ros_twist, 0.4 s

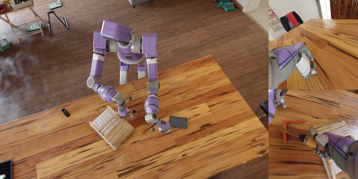R 476 37 870, -56 8 -83, 83 8 -55, 0, tips 66 96 78, 21 32 75, 5 28 62, -11 27 53. L 600 349 779, 20 4 -98, 21 -98 1, 0, tips 17 -35 106, 18 -59 108, 6 -43 74, -10 -40 66. Base. Camera 1225 299 2397, -52 -13 -84, -13 99 -7

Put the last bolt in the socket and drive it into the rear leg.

right_twist: {linear: {x: 0.000, y: 0.000, z: 0.000}, angular: {x: 0.00, y: 0.00, z: 0.00}}
right_gripper: {position: 0.000}
right_thumb: {thumb_x: 0.000, thumb_y: 0.000, thumb_z: 0.000}
right_index: {index_x: 0.000, index_y: 0.000, index_z: 0.000}
right_middle: {middle_x: 0.000, middle_y: 0.000, middle_z: 0.000}
right_ring: {ring_x: 0.000, ring_y: 0.000, ring_z: 0.000}
left_twist: {linear: {x: 0.000, y: 0.000, z: 0.000}, angular: {x: 0.00, y: 0.00, z: 0.00}}
left_gripper: {position: 0.000}
left_thumb: {thumb_x: 0.000, thumb_y: 0.000, thumb_z: 0.000}
left_index: {index_x: 0.000, index_y: 0.000, index_z: 0.000}
left_middle: {middle_x: 0.000, middle_y: 0.000, middle_z: 0.000}
left_ring: {ring_x: 0.000, ring_y: 0.000, ring_z: 0.000}
cmd_vel: {linear: {x: 0.044, y: -0.129}, angular: {z: 0.330}}
